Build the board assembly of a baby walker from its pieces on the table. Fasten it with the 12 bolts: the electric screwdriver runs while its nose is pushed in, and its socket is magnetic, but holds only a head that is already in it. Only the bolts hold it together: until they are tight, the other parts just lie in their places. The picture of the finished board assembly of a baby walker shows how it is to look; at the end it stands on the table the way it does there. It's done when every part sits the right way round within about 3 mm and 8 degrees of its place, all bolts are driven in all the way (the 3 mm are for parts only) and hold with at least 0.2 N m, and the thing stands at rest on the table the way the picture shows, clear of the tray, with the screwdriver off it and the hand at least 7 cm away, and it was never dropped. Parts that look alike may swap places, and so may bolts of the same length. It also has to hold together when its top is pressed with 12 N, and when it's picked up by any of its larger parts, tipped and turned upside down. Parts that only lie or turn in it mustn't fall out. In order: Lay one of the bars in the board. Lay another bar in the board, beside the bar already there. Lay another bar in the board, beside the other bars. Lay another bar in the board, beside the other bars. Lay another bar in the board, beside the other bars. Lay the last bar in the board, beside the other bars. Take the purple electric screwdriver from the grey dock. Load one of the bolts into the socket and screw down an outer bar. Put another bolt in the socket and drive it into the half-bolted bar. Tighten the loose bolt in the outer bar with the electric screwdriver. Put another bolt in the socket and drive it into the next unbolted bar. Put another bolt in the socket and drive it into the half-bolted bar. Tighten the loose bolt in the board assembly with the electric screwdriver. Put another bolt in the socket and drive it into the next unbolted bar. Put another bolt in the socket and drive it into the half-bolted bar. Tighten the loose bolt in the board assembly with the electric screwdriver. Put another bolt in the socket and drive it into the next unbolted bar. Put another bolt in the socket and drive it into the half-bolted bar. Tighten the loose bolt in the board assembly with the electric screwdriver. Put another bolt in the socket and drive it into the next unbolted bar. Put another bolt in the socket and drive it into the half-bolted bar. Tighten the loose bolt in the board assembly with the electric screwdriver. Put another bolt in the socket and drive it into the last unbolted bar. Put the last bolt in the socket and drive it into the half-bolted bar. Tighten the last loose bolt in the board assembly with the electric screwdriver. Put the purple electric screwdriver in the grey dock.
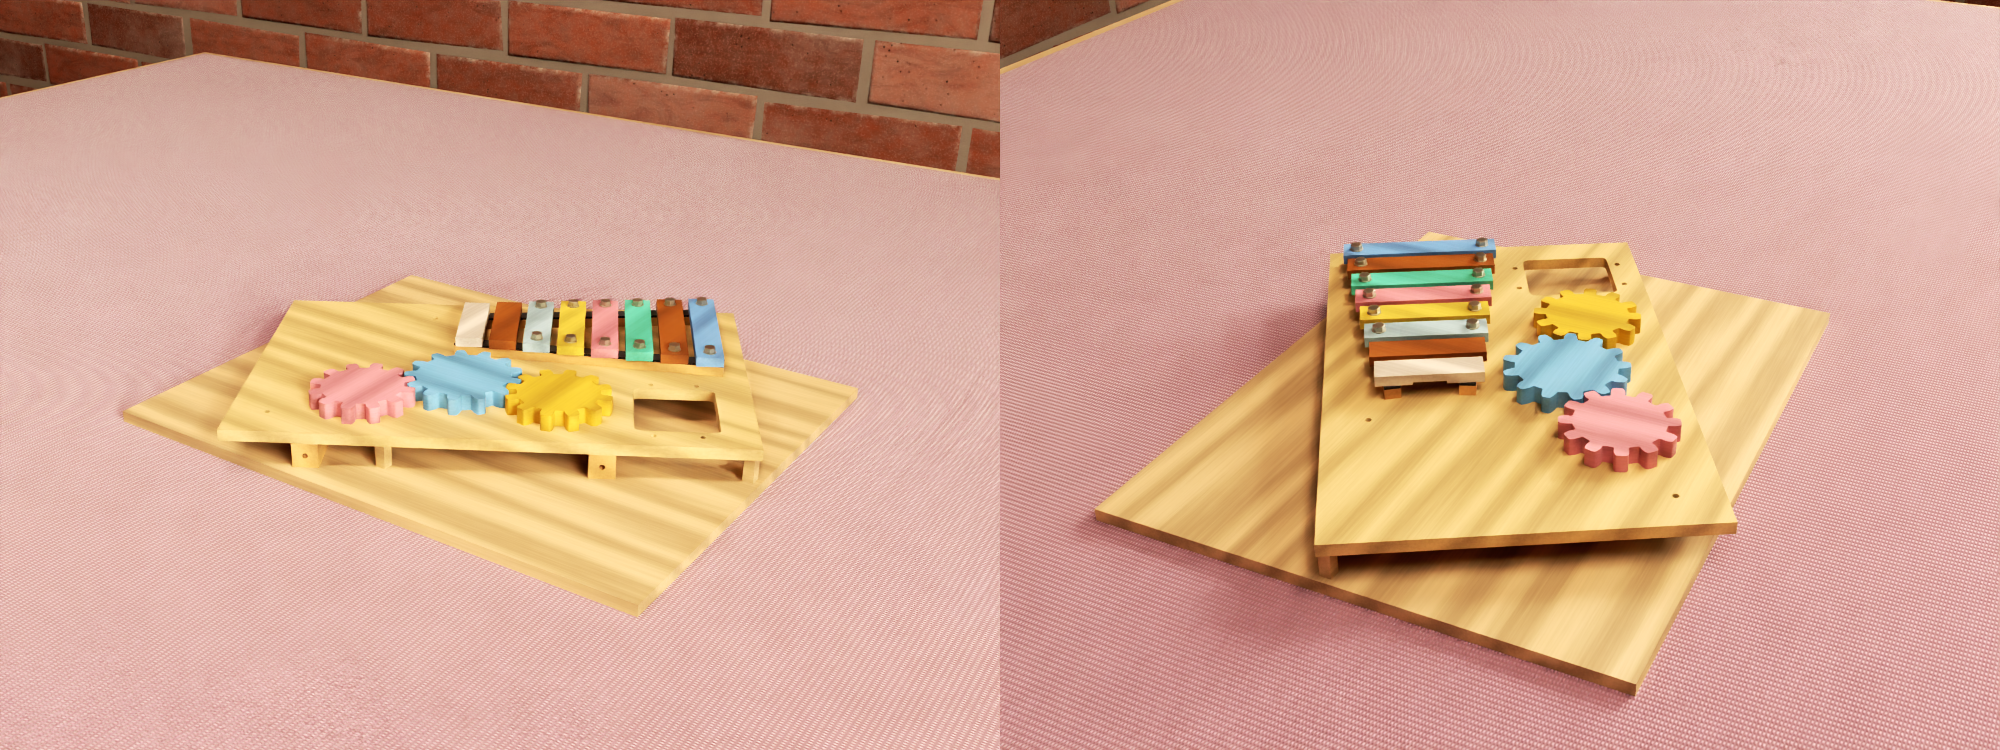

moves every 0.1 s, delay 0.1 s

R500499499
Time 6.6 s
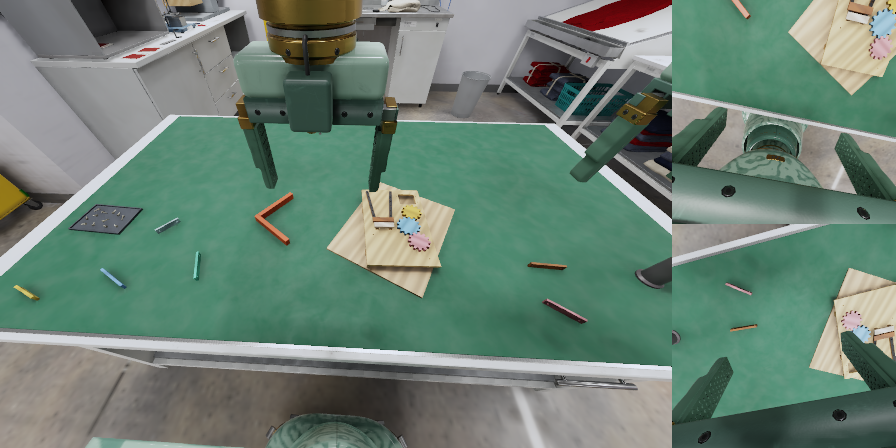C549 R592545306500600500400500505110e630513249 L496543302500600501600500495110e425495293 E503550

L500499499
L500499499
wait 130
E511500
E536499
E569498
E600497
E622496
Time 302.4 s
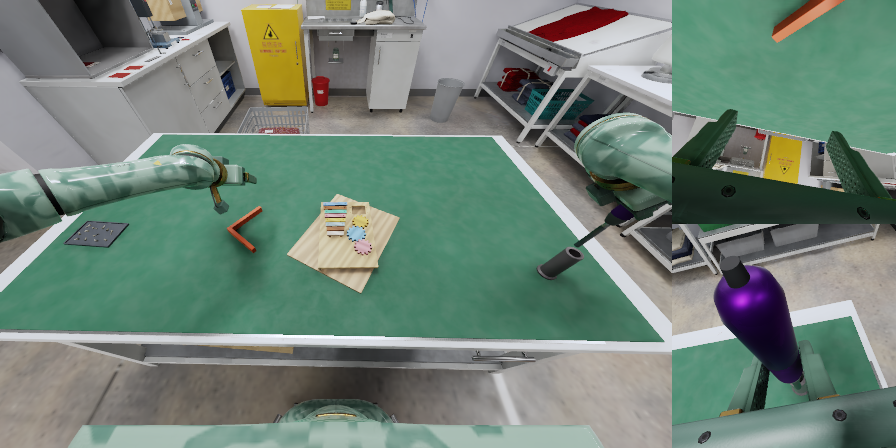C549 R647579326578563501501500400031e632547259 L426608384500571570400499500091e389547287 E500550

B500546500
B500551500
B499555500
B499560500
B499562500
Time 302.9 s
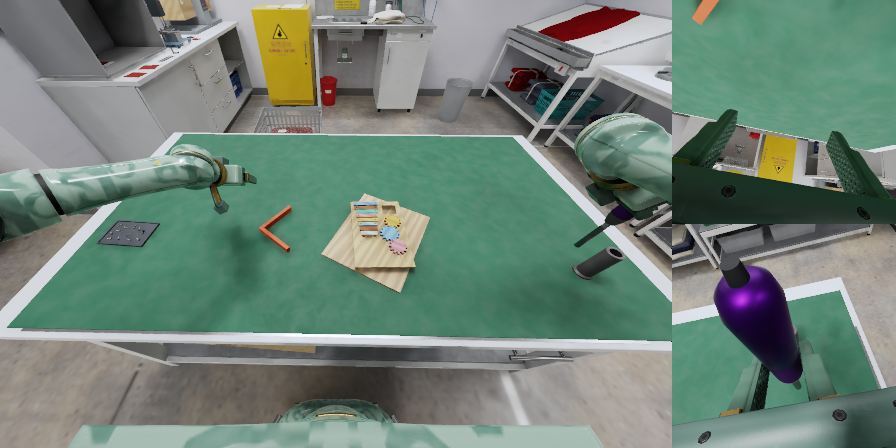C549 R647579326578563501501500400031e632547259 L426608385500571570400499500091e389547288 E500550

B499562500
B500562500
B500561500
B499558500
B499555500
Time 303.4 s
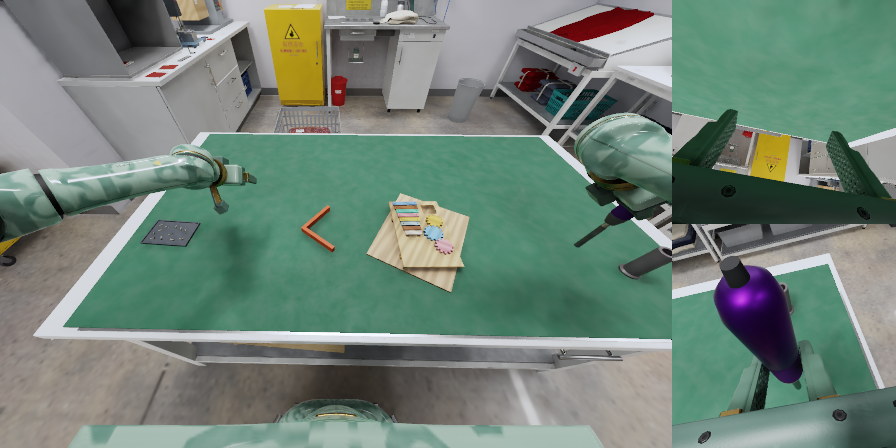C549 R648579326578563501501500400031e633547259 L426608384500571570400500500091e390547287 E500550

B499550500
B500545500
B500537500
B500530500
B500523500
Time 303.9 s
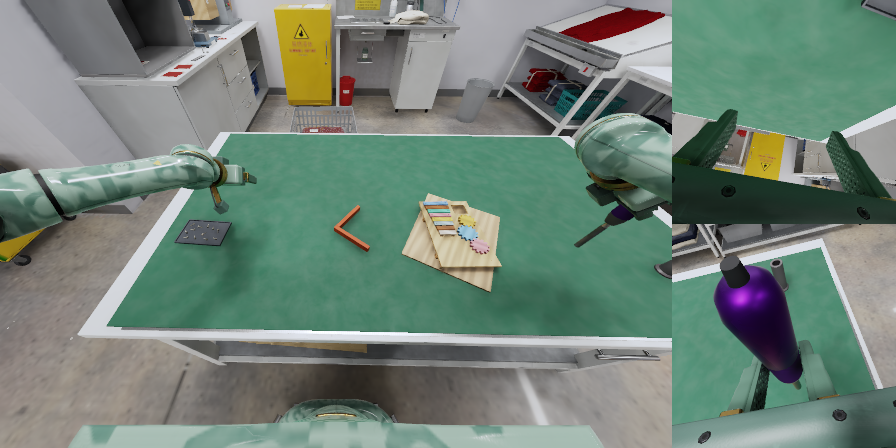C549 R648579326578563501501500400031e633547259 L426608385500571570400500500091e390547287 E500550

B499515500
hold
hold
hold
hold
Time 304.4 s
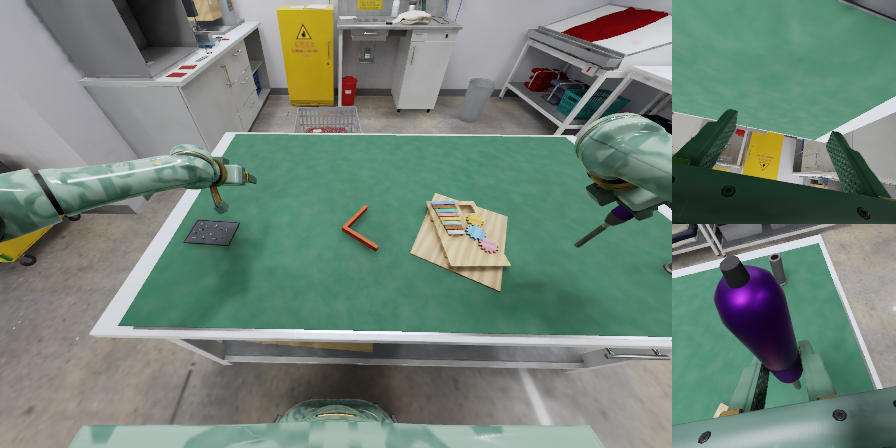C549 R647579326578563501501500400031e632547259 L426608385500571570400499500091e389547287 E500550

hold
hold
hold
hold
hold
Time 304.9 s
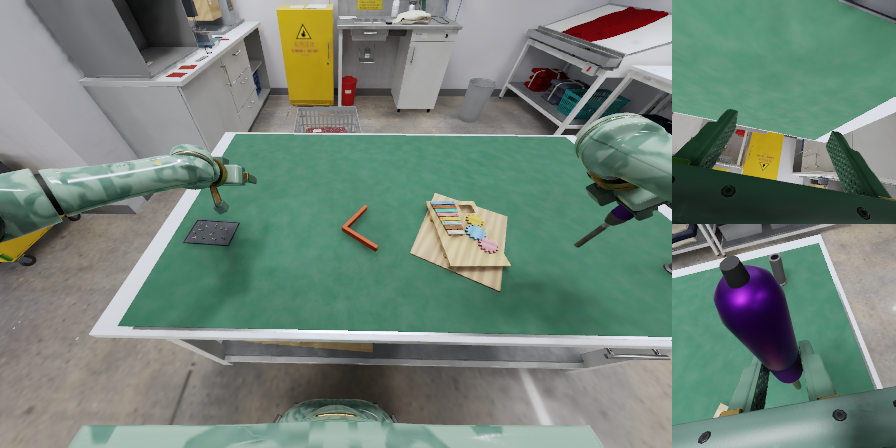C549 R647579326578563501501500400031e632547259 L426608385500571570400500500091e389547287 E500550

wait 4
R499500499 L500500499
R500504500 L500506499e499510500
R500512500e501513502 L500514500e497521500
R500519500e502521502 L499521500499500500500e495529501
R500523501499500500500e502525502 L499525500e494534501
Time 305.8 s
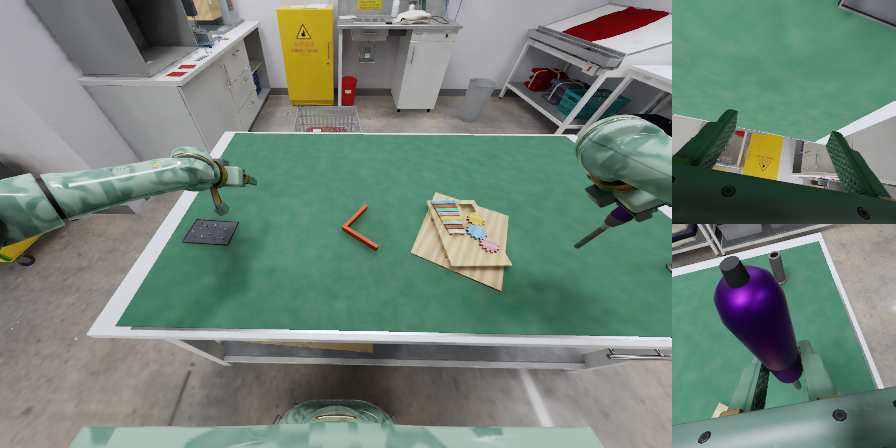C549 R647580326578563501501500400031e633548259 L426609384500571570400500500091e389549287 E500550

R500527500e503528503 L499529500e493538502
R499529499e504530502 L500530500e493540503
R500530499e505530502 L500531499e491541504
R500529500e506529503 L500529500e489540505
R500526499e507527503 L500526500e488538506
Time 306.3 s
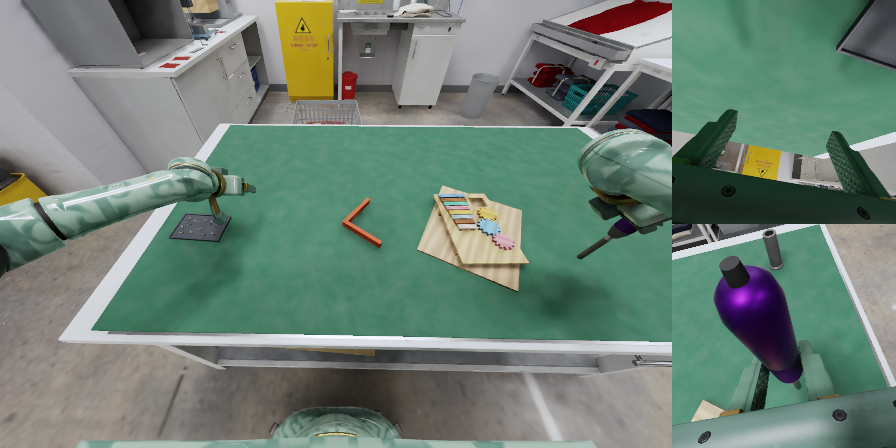C549 R647583319577563500501499400031e634552253 L426613377500572570400500500091e386559280 E500550

R500521499e507522502 L500522499e488533506
R500514499e507516502 L500515499e488526506
R500507498e506510501 L499507499501500500500e489519505
R500501498501500500500 L500500500e492511503
hold
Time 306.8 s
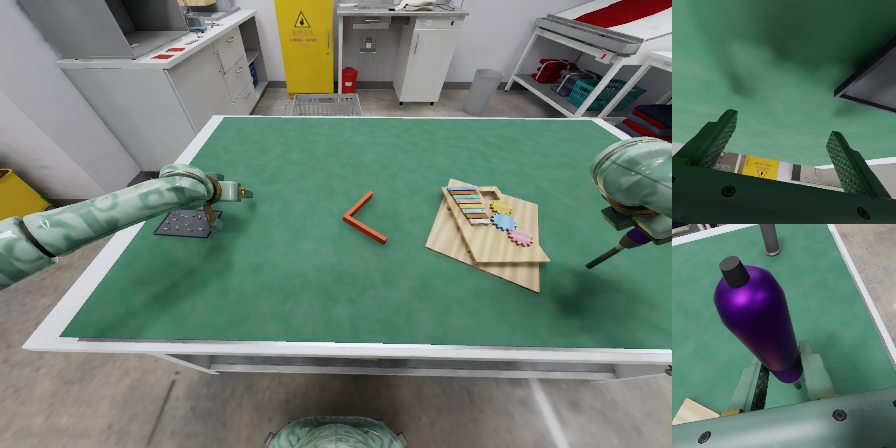C549 R647579312577563501501499400031e636547246 L426609370500571570400500500091e383558275 E500550

L500498499
hold
hold
hold
hold
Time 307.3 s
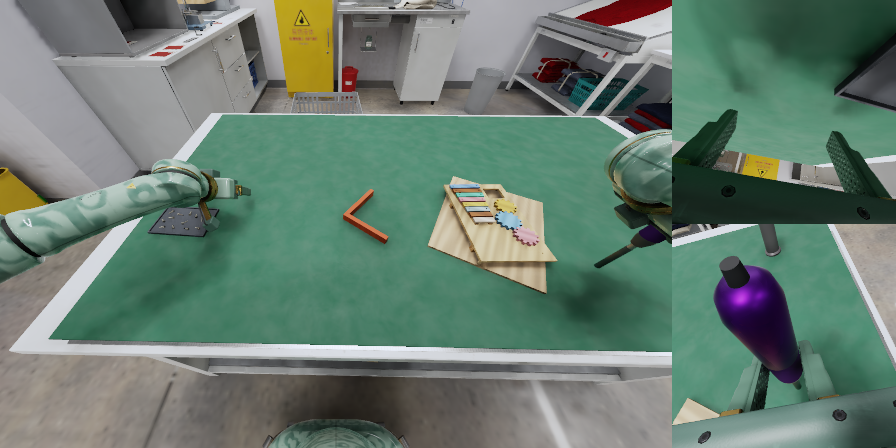C549 R648578312577563501501500400031e636546246 L426607370500571570400500500091e383557274 E500550

hold
hold
R496497501501499501500 L498498499498501500500
R484493504505497504500 L495492495493503501500
R471488509509495508500 L490486489487506501478
R458484513512492512500 L485480483481510502500
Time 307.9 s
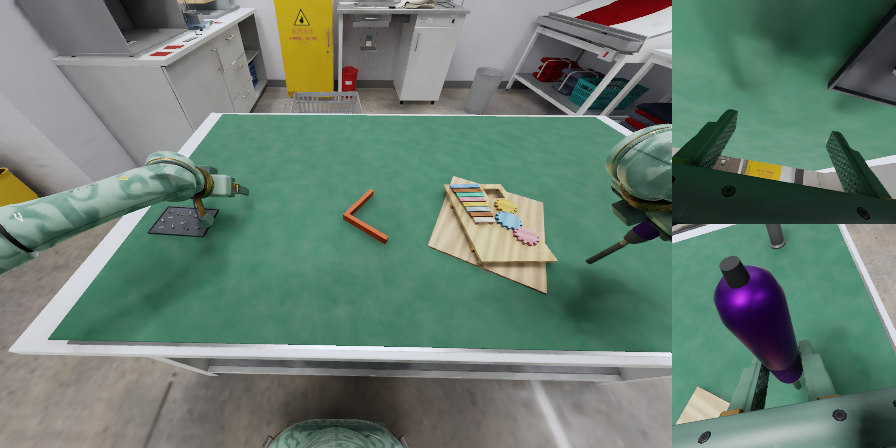C549 R641575314573568509505507400031e636545246 L424604368502578562400499505089e381553274 E500550

R449482515513491514500e498494507 L482477479476512503460
R446485516513491514500 L481476477474513504460
R445489515513491513500 L480476476473514505460
R445492512512492512500 L478479476473514506500
R445493510511493512500 L476480477474513508500
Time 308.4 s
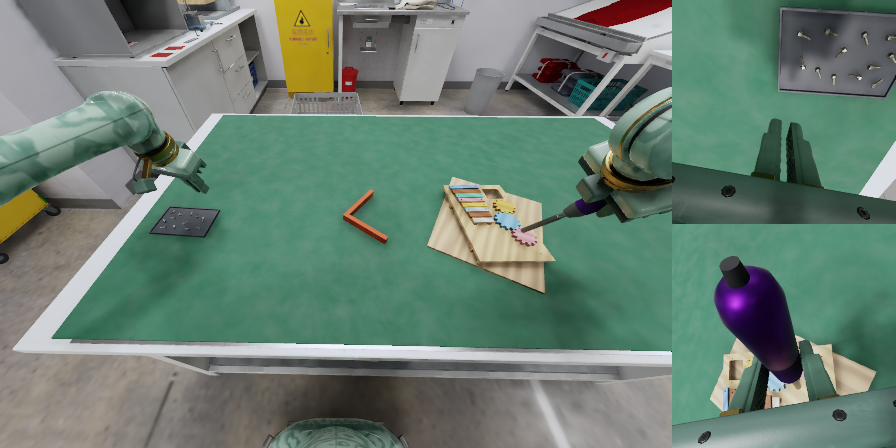C549 R612569322551578537516534407031e634546253 L413592356505598519405499530007e383541278 E500550

R443495510510492511500 L477482478475513509500
R443497510509492511500 L479485480478512509500
R443499510509493511500 L483488485482509508500
R443499510509494511500 L488491490488506507500
R443499509509494510500 L493495495494503504500
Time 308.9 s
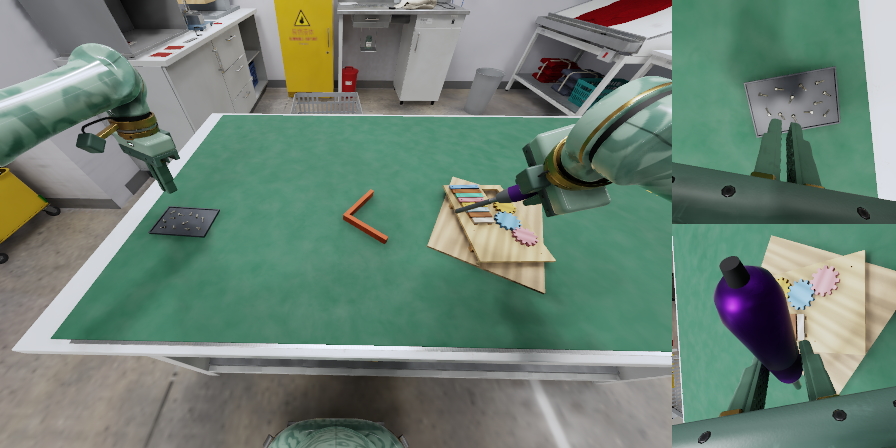C549 R584568328531578555519551416031e628549264 L404586347492599485412500547007e390535285 E500550

R442498507509494510500
R443497507508494509500
R444497507507494509500e470514530 L500500499
R444500506507494509500
R443502506507494509500
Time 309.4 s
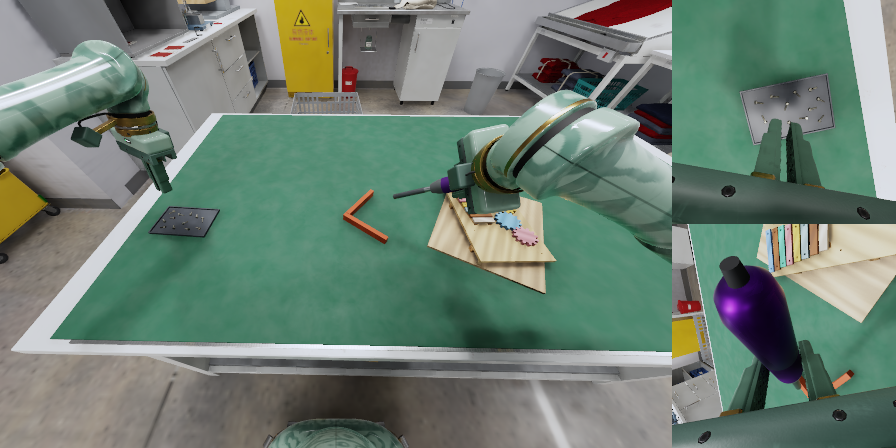C549 R551568332509572569516567428031e611556282 L403585346490598482413500549007e391534286 E500550

R443502505507495508500
R444502504507495508500
R445501505507495508500
R448500506506495508500e461520513
R458500504505496506500
